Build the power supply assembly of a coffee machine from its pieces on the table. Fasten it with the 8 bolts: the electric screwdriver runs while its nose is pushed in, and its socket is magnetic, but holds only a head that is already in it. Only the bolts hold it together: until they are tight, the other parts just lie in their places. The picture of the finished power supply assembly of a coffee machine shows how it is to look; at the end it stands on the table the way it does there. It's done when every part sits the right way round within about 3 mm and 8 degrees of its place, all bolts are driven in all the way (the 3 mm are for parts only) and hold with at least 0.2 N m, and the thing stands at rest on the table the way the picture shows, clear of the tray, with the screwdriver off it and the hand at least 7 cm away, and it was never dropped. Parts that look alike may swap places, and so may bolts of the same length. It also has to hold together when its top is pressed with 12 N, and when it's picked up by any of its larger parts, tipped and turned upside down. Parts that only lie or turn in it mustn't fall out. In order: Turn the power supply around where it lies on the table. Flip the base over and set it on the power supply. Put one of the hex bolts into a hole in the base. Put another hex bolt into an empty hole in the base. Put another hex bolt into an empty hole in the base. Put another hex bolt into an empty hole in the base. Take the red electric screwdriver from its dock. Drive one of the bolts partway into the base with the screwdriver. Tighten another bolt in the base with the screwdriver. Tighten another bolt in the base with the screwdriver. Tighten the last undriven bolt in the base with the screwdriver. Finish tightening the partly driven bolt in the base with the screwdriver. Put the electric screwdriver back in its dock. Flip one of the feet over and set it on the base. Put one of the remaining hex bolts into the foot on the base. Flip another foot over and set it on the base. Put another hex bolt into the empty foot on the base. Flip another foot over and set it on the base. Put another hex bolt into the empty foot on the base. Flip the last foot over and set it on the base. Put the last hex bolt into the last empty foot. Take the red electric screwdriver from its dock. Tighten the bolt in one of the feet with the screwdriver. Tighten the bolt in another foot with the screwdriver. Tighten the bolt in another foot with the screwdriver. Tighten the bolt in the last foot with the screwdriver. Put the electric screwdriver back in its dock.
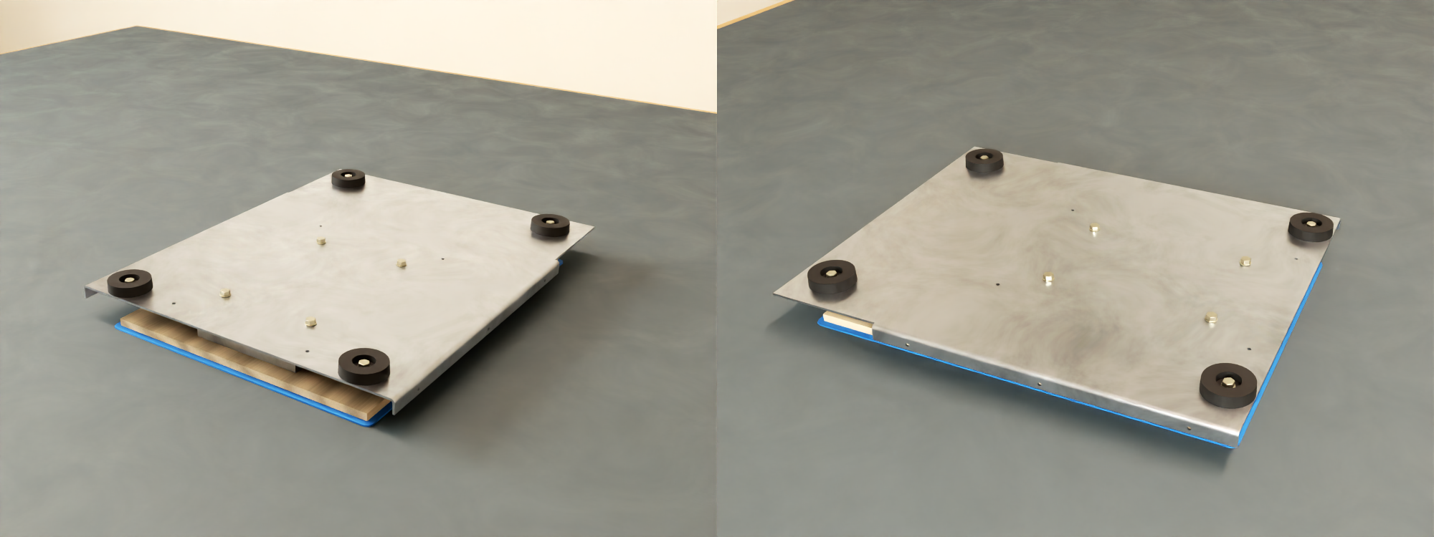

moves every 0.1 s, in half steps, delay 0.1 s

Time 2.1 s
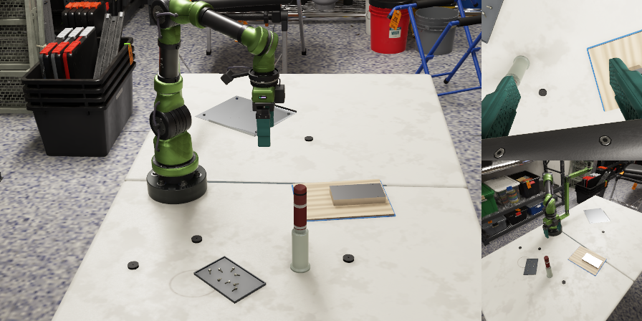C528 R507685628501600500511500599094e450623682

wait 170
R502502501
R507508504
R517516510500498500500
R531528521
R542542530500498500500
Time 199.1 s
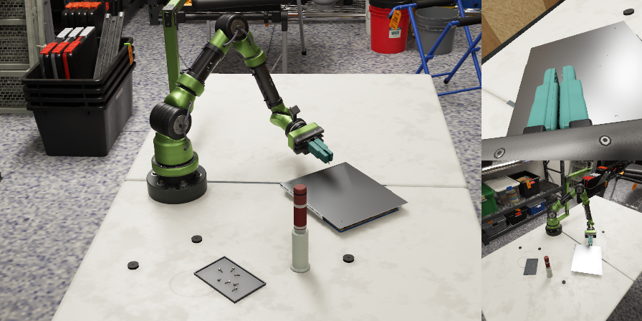C528 R551733685555520419416510446006e487651730

R514524513493484510500
R506530507497492505500
R503528503
R500518500500498500500
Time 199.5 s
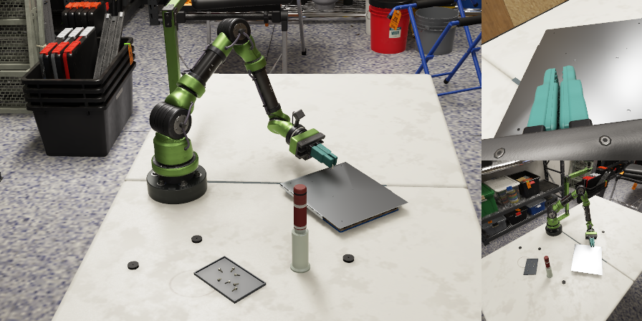C528 R554738688563520425424500436006e489655733

R500512500
R498508501
R498504501
hold
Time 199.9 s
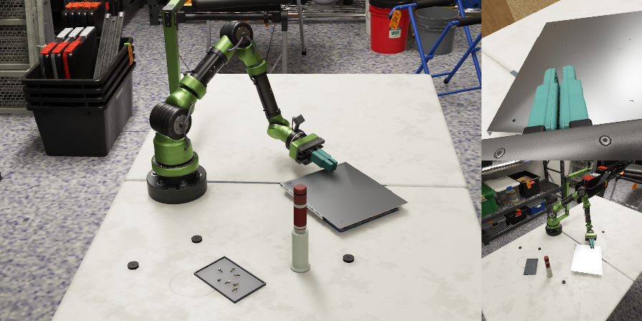C528 R555742688564520426424500435006e490657734

hold
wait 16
R500504500
hold
R499504498
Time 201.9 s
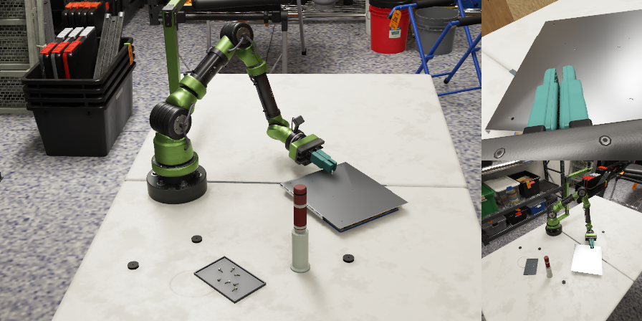C528 R554742688564520426424500435006e490658734

hold
R500502500
R498504501
hold
hold
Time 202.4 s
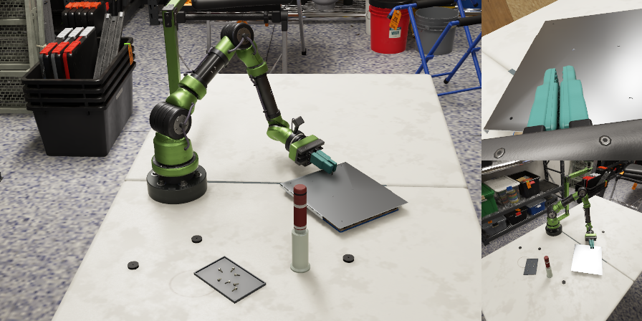C528 R554742688564520426424500435006e490658734

R498504499
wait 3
R500504500
hold
hold
R499504502
hold
hold
R499506502
R498508501501500502500
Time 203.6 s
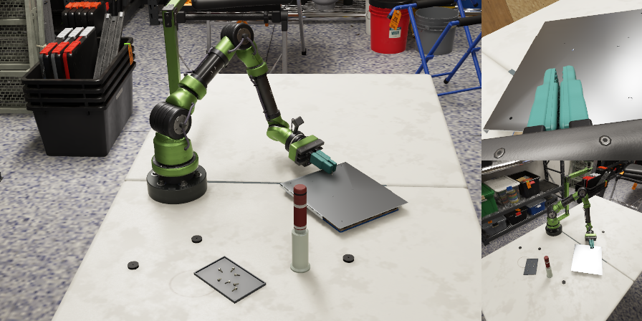C528 R554742688564519425424500435006e490658734

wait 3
R498506501
hold
R496506499
R494506500
hold
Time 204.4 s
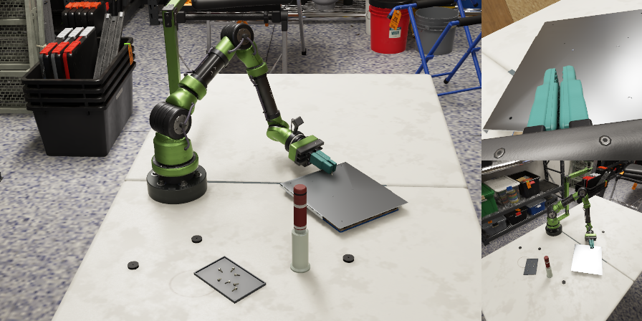C528 R554743688564519425424500435006e490659735

hold
R498504501
R498506501
hold
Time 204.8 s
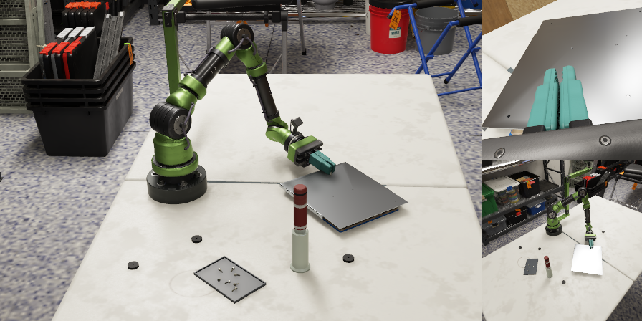C528 R553743688564520426424500435006e490659735

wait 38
R498500501
hold
hold
R498502501
R496502501
